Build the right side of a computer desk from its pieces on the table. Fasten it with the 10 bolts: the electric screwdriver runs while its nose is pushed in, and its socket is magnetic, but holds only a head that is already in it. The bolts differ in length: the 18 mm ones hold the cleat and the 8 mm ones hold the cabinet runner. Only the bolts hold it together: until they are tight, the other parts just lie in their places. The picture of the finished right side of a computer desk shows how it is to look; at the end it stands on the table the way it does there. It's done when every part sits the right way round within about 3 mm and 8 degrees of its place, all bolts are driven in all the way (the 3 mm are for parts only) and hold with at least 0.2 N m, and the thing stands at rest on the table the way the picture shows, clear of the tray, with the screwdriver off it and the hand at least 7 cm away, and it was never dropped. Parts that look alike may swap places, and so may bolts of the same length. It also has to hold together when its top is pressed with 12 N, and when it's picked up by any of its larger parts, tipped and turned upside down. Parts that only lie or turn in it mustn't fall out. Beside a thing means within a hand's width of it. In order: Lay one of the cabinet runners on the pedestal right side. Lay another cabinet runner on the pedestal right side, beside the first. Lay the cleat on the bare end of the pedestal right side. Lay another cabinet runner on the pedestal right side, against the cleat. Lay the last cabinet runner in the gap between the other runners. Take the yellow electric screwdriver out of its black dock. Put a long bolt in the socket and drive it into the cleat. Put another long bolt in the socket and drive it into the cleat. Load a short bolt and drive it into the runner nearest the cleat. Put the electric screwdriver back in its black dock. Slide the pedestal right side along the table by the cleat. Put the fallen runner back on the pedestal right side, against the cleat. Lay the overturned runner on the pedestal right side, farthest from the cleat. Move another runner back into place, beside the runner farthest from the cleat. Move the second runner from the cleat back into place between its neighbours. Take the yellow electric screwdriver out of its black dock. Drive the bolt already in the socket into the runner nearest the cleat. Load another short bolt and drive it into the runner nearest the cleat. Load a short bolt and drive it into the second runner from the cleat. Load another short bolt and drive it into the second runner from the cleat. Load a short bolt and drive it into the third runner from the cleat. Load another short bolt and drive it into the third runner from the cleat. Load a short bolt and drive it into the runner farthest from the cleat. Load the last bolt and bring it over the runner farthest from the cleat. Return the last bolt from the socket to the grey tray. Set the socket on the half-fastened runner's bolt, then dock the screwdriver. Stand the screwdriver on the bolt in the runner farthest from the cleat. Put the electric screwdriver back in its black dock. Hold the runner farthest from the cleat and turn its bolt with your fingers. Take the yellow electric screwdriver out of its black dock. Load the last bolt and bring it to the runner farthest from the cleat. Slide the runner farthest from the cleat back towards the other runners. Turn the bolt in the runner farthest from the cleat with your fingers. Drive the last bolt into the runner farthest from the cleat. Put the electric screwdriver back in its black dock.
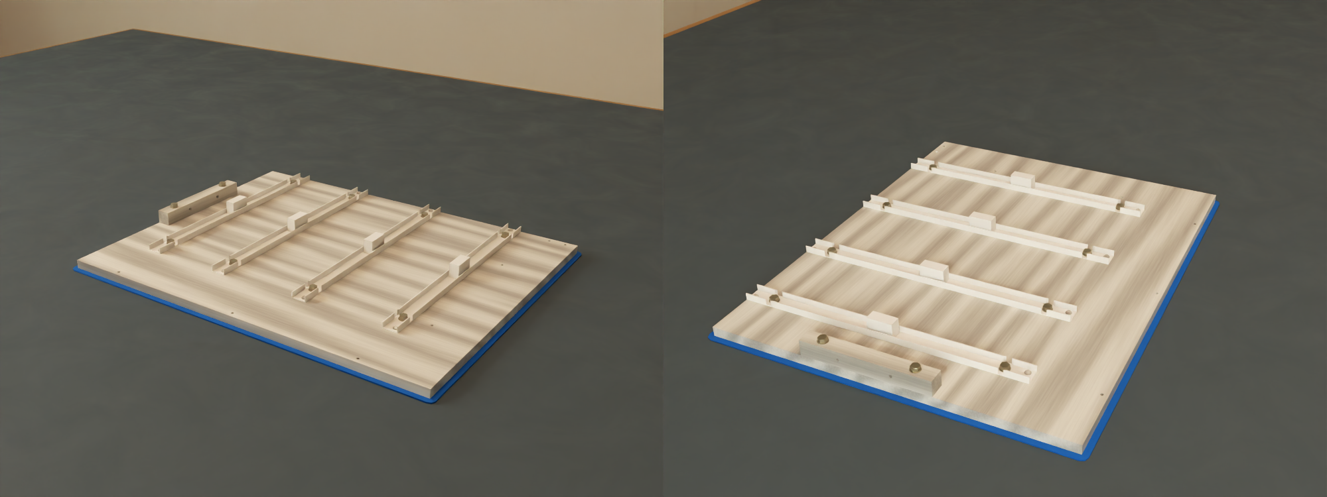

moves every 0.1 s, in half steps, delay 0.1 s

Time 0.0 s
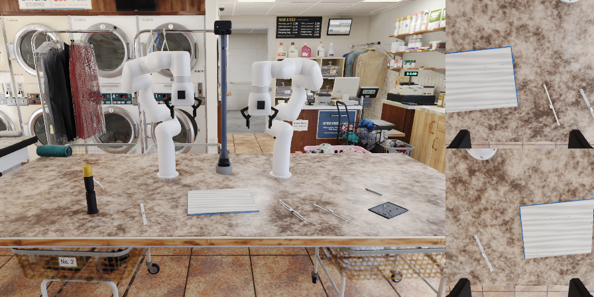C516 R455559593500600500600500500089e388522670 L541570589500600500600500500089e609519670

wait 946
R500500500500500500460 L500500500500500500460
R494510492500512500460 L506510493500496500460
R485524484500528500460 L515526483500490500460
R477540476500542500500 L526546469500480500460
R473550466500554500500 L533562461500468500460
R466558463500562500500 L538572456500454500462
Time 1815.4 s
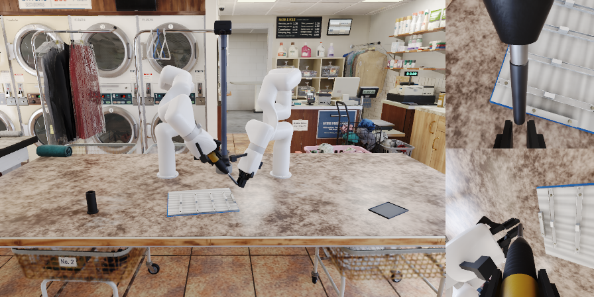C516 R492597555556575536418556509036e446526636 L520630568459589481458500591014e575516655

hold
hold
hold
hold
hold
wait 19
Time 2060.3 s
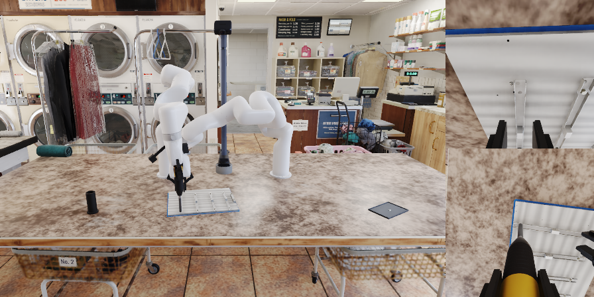C516 R453612546511599502473501596036e446522648 L449644582505591459599500512026e544547617

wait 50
R500498500500502500500
R500498500500514500500
R500498500500526500500
R500498498500532500500
R500498498500532500500
R500498500500532500500
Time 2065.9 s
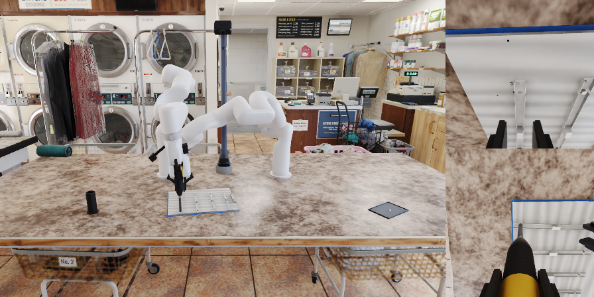C516 R453612546511599500489501599036e447522649 L449644582505591459599500512026e544547617

R500498500500532500500
R500498500500532500500
R500498500500532500500
R500498500500532500500
R500498500500530500500
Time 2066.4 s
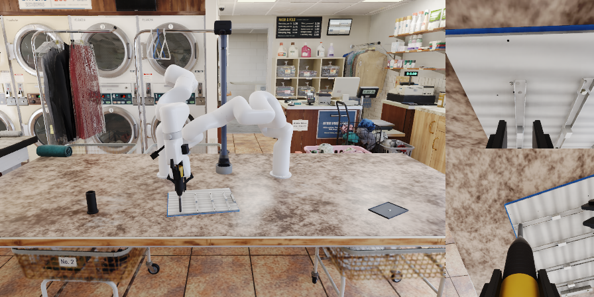C516 R453612546511599497519501598036e450523651 L449644582505591459599500512026e544547617

R500498498500526500500
R500498498500518500500
R500498500500500500500
R500498500498480500500
R498498500498472500500
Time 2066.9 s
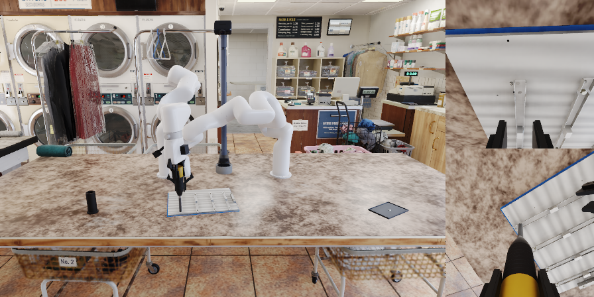C516 R453612546510599496536501593036e453524652 L449644582505591459599500512026e544547617

R499498498500472500500
R500498498500480500500
hold
hold
hold
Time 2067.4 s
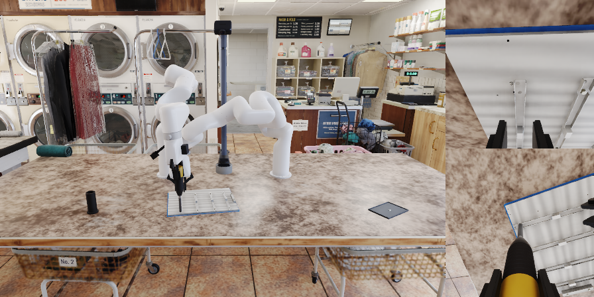C516 R453612546511599498517500598036e450523651 L449644582505591459599500512026e544547617

hold
R500498500498500500500
hold
hold
hold
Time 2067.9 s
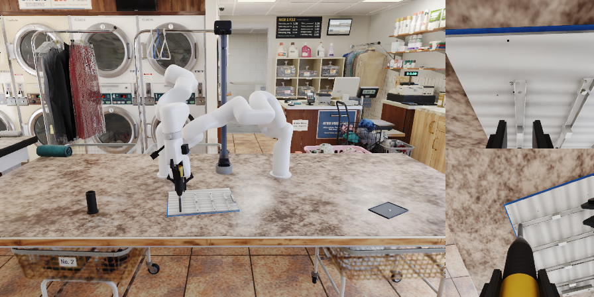C516 R453612546511599497517501598036e450523651 L449644582505591459599500512026e544547617

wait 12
L500488500
L502470500
L513452497504500509500e540470496
L537450493511500523500
L563448481517496537500
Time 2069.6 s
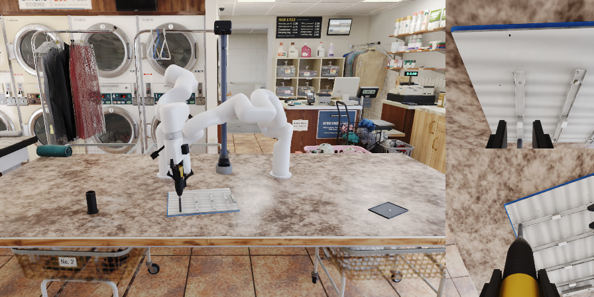C516 R453612546510599497517501598036e450523651 L450638583502592461599502512026e548544617

L574450484525494548500
L577464482530488551500
L575472472534482554500
L559480470534482552500
L547484469534480546500
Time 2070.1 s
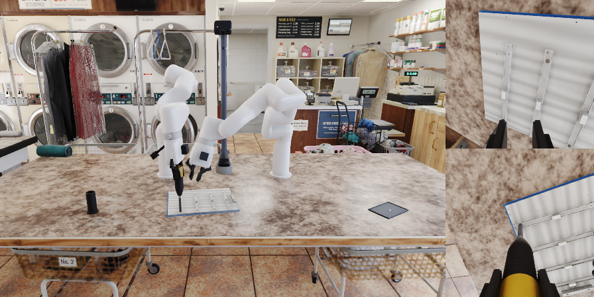C516 R453612546511599497517501598036e450523651 L468626577466592479589539525026e580530618

L537492466535480542500
L528496462535480540500
L526502455540476537500
L519504451544476538500
L515510448548476537500
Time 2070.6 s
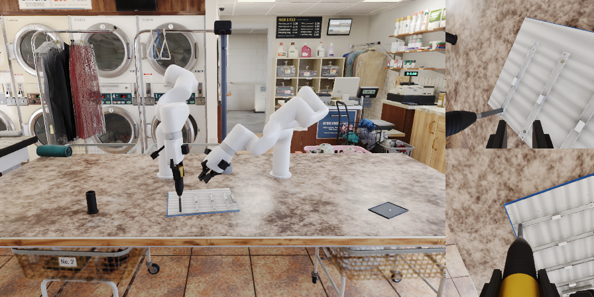C516 R453612546511599497517501598036e450523651 L479624566433574498559554560026e608550605

L512516443551476536500
L505518446556476533500
L504522441557478529500
L500526442557480527500
L494536443558482525500
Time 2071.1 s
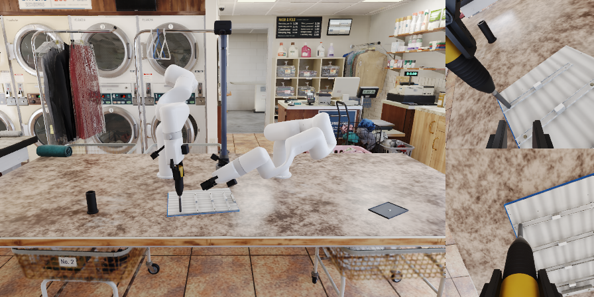C516 R453612546511599497517501598036e450523651 L481628553415551511531532590026e618576599

L480534458548488520500
L465532477531492514500
L452526492515496506500
L451522504504498501500
L458516504
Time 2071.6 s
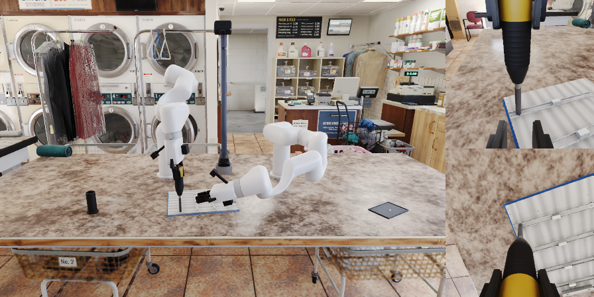C516 R453612546510599497517501598036e450523651 L474637543407531518518500598026e611597595

L467516506
L476510504
hold
hold
hold
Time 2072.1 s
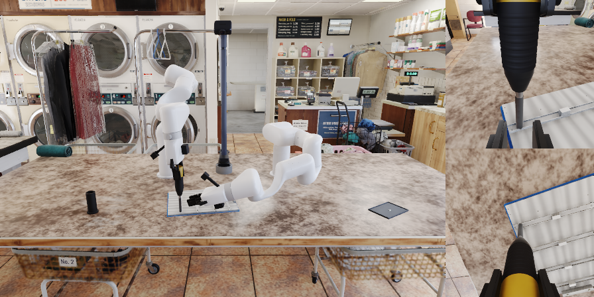C516 R453612546511599497517501598036e450523651 L466640544406531517518500598026e605599593

hold
hold
hold
hold
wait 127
L491500502
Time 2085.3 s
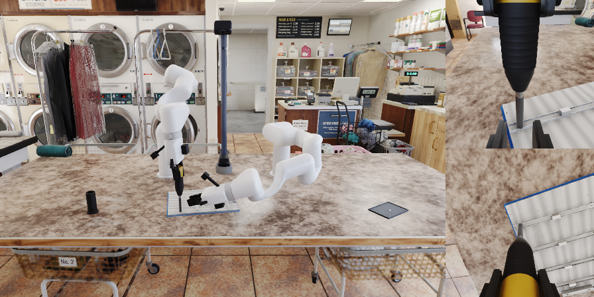C516 R453612546511599497517501598036e450523651 L466640544406531517518500598026e605599593

L476502504
L463504509
L461506507
L466506504
L472502503
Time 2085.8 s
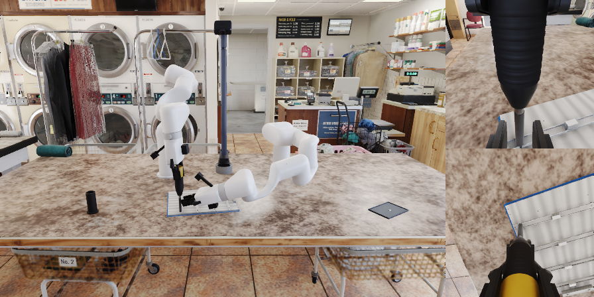C516 R453612546510599497517501598036e450523651 L459641546406531517518500598026e600599592

L478500505
L485500502
L492500500
L496500499
hold
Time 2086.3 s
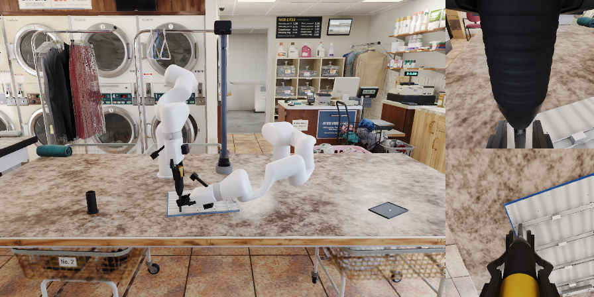C516 R453612546511599497517501598036e450523651 L454641546406531517517500598026e595600591

L500500502
hold
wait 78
L500500500500500500474
hold
hold
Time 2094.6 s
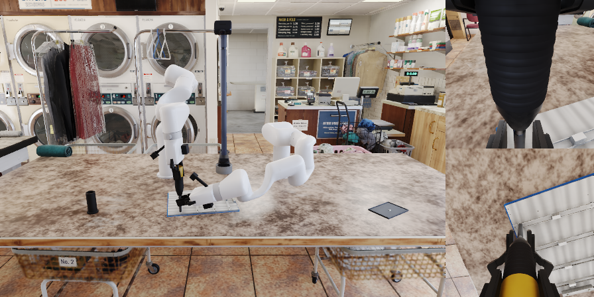C516 R453612546511599497517501598036e450523651 L454641546406531517518500598021e595600591

hold
hold
R499500498
hold
hold
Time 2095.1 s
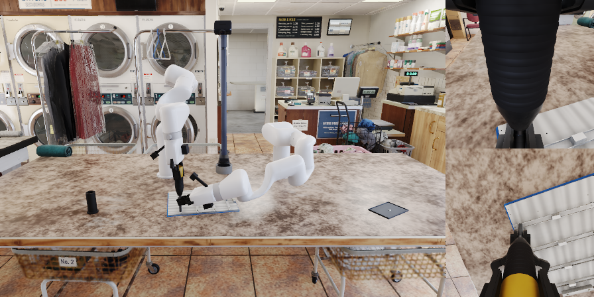C516 R453612546511599497517501598036e450523651 L454641546406531517517500598010e595600591

hold
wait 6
R500500500498496500500 L500500500500496500500
R500500500498488500500 L500500500500490500500
R500500500498484500500 L500500500500488502500
R500500500498482500500 L500500500500488502500
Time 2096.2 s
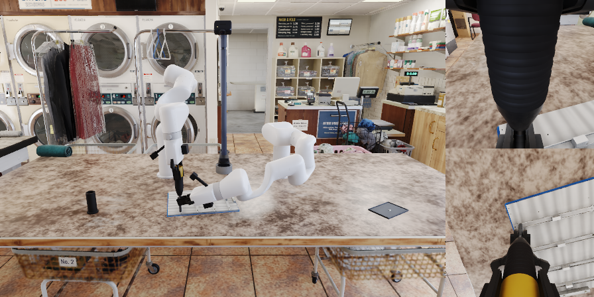C516 R453612546511599498512501599036e449522651 L454641546406531512513500599010e596599591

R500500500498482500500 L500498500500486500500
R500500500500482500500 L500498500500486500500
R500500500500486500500 L500498500500490500500
hold
R500500500
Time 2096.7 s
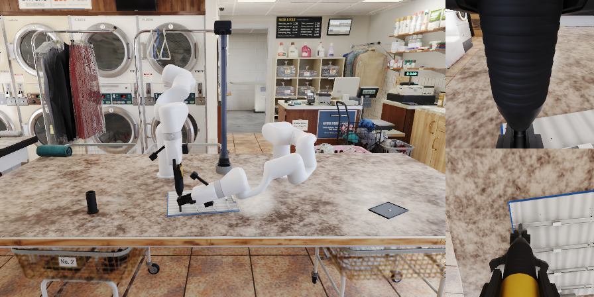C516 R453612546511599499497501600036e447522650 L454641547405531502502500600010e596598591

hold
hold
hold
hold
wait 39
L500500500500498500500
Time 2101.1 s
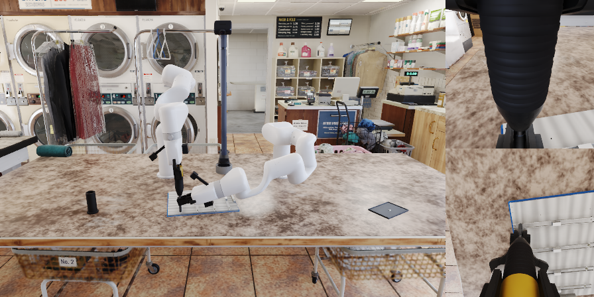C516 R453612546511599499497501600036e447522650 L454641547405531502502500600010e596597591

L500500500500492500500
L500500500500488500500
L500500500500488500500
L500500500500488500500
L500500500500486500500
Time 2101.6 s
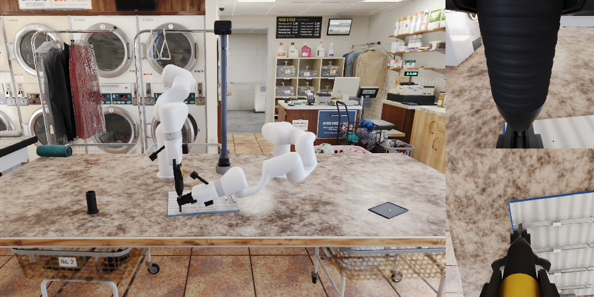C516 R453612546511599499497501600036e447522650 L454641547405531493493500600010e596596590

L500500500500488500500
hold
L500500498500498500500
hold
hold
hold
